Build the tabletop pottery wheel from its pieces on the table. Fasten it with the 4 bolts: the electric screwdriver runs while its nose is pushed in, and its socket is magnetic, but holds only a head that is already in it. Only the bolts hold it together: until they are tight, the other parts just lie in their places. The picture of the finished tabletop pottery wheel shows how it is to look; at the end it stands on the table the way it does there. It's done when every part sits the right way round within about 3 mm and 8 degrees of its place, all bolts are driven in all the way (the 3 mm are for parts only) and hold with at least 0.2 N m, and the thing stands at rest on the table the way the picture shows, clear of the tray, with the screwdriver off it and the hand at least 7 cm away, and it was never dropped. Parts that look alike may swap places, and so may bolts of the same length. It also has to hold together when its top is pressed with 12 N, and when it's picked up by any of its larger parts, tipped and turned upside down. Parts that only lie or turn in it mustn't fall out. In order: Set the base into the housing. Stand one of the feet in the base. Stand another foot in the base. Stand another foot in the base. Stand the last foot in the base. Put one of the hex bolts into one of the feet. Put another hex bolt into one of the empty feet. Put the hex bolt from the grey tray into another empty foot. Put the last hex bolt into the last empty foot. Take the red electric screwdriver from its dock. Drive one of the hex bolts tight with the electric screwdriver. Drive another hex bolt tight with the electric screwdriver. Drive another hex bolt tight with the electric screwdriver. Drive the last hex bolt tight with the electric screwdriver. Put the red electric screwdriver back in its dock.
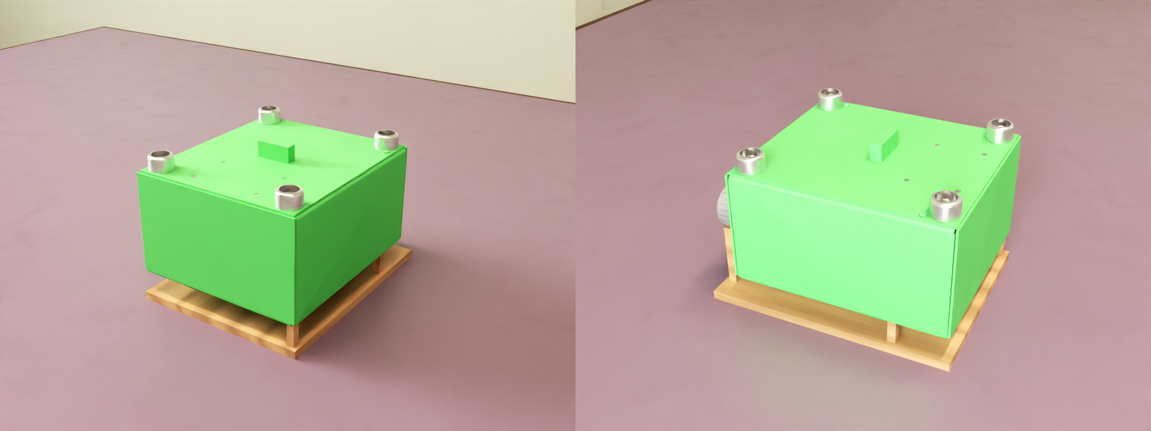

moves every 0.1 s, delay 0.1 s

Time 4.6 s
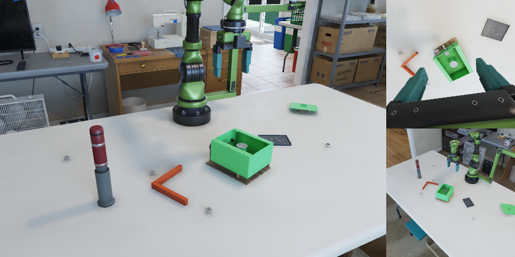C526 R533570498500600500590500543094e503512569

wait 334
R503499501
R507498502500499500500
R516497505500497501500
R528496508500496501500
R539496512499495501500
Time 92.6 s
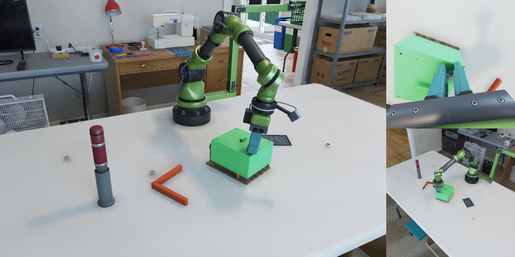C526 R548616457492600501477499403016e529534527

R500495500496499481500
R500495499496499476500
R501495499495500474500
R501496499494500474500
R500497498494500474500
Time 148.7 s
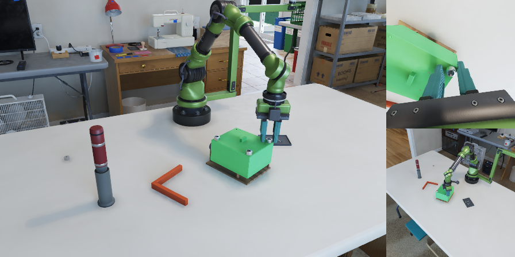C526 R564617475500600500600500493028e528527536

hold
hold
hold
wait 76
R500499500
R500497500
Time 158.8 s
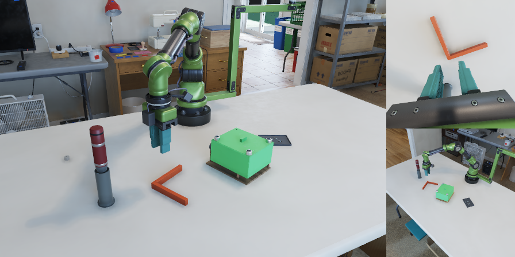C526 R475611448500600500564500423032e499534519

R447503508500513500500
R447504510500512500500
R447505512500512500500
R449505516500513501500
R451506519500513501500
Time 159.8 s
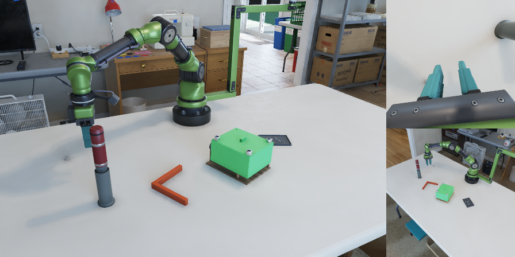C526 R420617467500600500520500402032e475541519

R458515530500512500500
R461519530500512500500e481512501
R465522527500512500500e485515497
R473524522500510500500e489516494
R482523516500508501500
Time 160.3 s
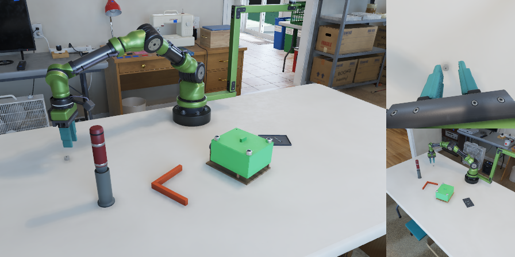C526 R400628482501600500498500400032e465549518

R491517509500505501500e497510495
R496511504
R499505500
R500502500500500500500
hold
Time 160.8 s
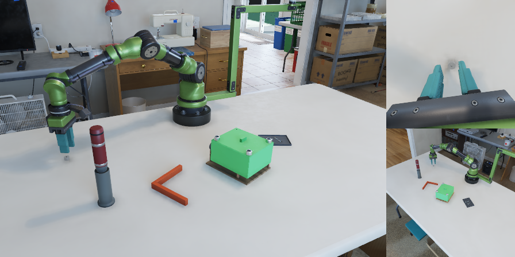C526 R397633485500600500493500400032e464551517

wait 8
R500501499
R500504499
R501508500
R501512500
R501514499
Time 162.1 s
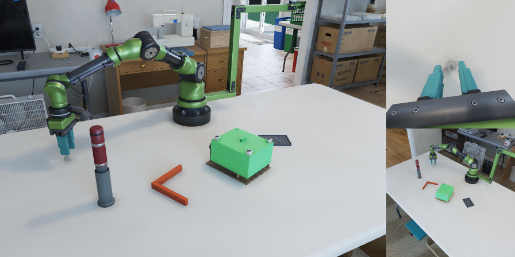C526 R398637484500600500493500400032e464553516

R500514500
R500512501
R500509500
R500506500
R500504500
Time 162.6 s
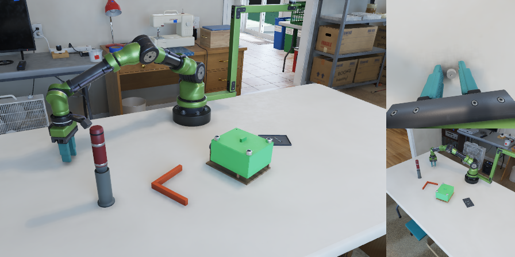C526 R398642484500600500493500400032e463555515

hold
R500501500
R500500500500500500468
hold
hold
hold
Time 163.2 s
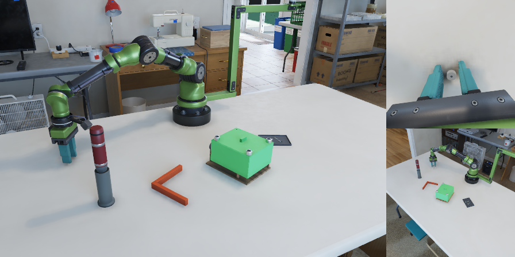C526 R398643484500600500493500400023e463556515

hold
hold
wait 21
R500498500
R501495500
R505488498500500498500
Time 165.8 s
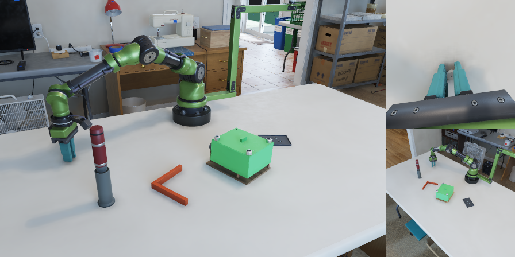C526 R398642484500600500493500400017e463555516

R511481495499500495500
R521475491499500491500
R530472488500500488500
R537470485499500486500
R540471485499501485500
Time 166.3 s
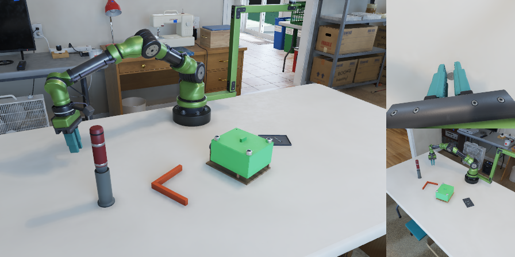C526 R411628479517599498493500400017e465549518

R543474485499501485500
R546478486499500485500
R548480489499500484500
R548481491499500484500
R549483492499500484500
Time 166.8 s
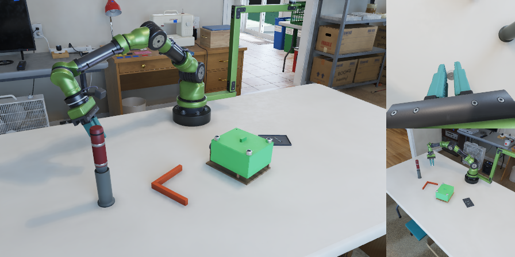C526 R436616472544590496492499400017e470543519

R550485492499500485500
R551486494499500485500
R552487497499500485500
R553489499499500484500
R553491500500500484500e516491503
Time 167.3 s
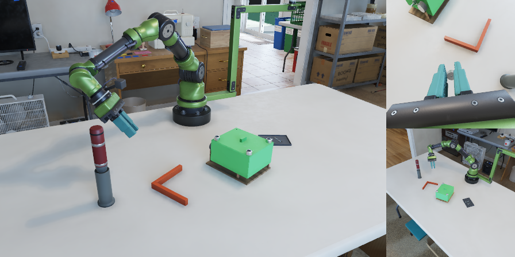C526 R464609470567574494492499400017e477536522

R552493502499500485500
R551494505499500485500
R551495507499500485500
R551496508499500485500
R552497510499500485500
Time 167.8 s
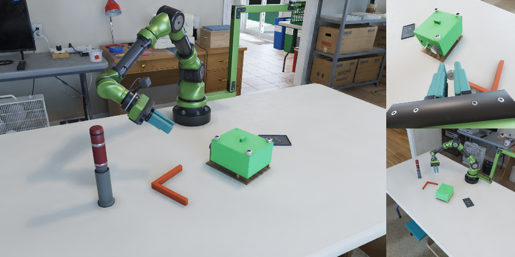C526 R490606472584554493492500400017e484532524

R551499513499501485500
R551501516499500485500
R550502518499500485500
R548503519499500485500
R547506520499500485500
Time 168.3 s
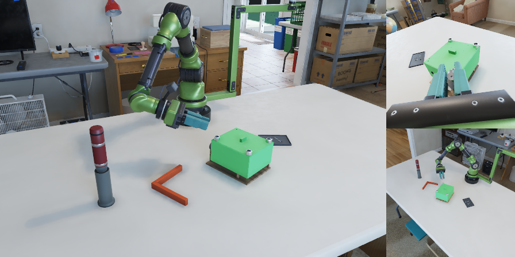C526 R520606481596525491491500400017e490529526

R545509522498500485500
R541512522499500486500
R533512518499500489500
R524511514499500492500
R514508509500500495500
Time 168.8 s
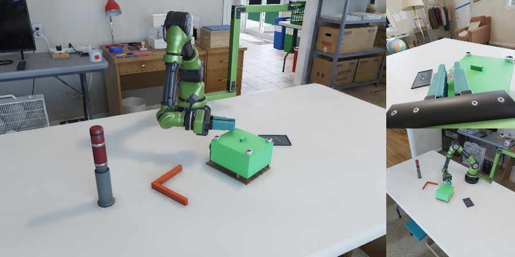C526 R539611490600503491491500400017e491535519

R506506504500500497500
hold
R499501500
hold
hold
R500501500
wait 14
R500501500500500501514
R500501500500500501509
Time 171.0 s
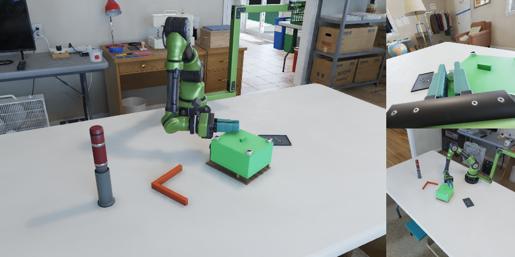C526 R542613492600499490490500400017e490538516

hold
hold
hold
R500499500500500502500
R500499500500500505500
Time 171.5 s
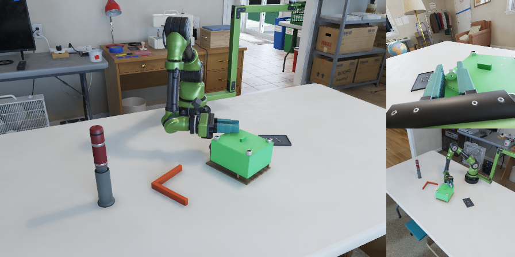C526 R542613492600500490490500400026e491537517

R500500500501500511500
R501500500502500517500
R502501499502500521500
R502501499502500523500
R502501500503500525500
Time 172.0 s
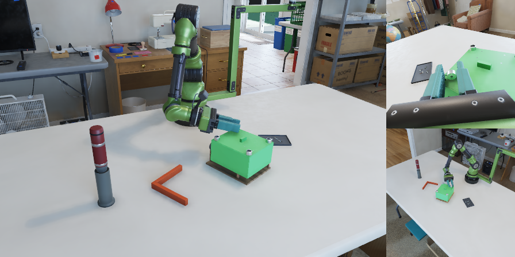C526 R543614492595528491491500400026e502525529

R502502501503500525500
R502502500502500525500
R502502500502500525500
R501502500502500525500
R500502500502500525500
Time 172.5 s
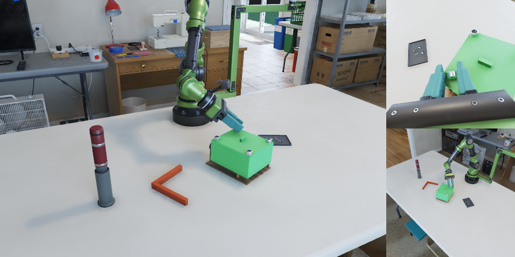C526 R544615492572569494491500400026e509516549

R500502499502500525500
R500503499503501525500
R500503500503501525500
R501502500502501525500
R500502500502500525500
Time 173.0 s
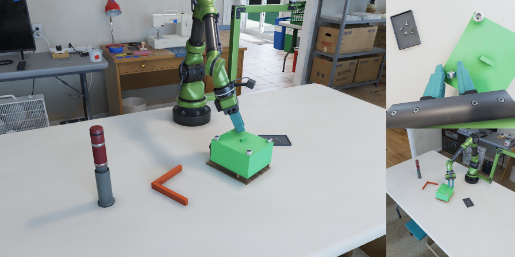C526 R544616492533594497491500400026e514515555

R499503500502500525500
R499502499502501523500
R499502500502501520500
R499501500501500514500
R500501500500500509500
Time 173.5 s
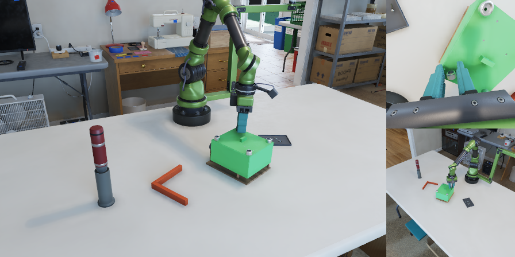C526 R544617492492600501491500400026e525518552

hold
hold
R500500500501500500500
hold
hold
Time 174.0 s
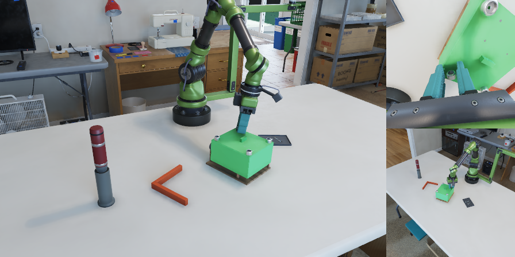C526 R544617492486599502491500400026e526519552

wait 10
R500500500500500500474
hold
hold
hold
hold
hold
hold
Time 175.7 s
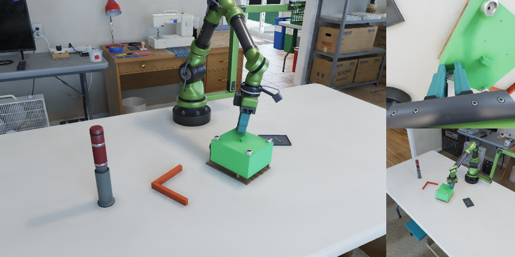C526 R544617492486599502491500400017e526519552

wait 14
R500499501
R500498501500500498500
R500497501499500493500
R500496500498500488500
R501496501499500482500
R501496502499500477500
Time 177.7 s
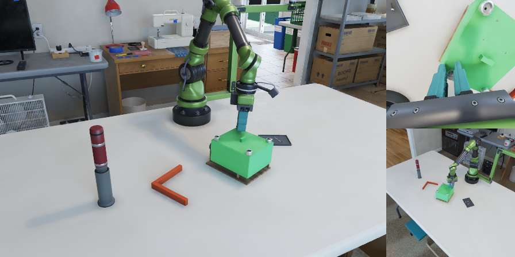C526 R544615492504600500491500400017e519516554

R500496502498500474500
R500496502497500474500
R500496502498500474500
R499496502498500473500
R499497502498500473500
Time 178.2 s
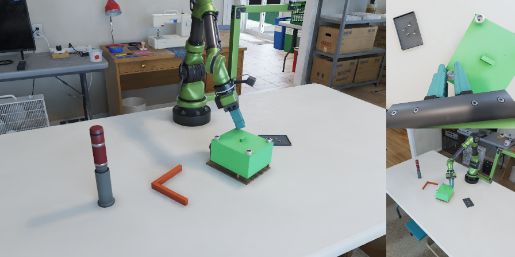C526 R544613493546589496491501400017e510514556

R499498502497500473500
R500498503497499473500
R499498502497499473500
R499498502497500473500
R499498502497500473500
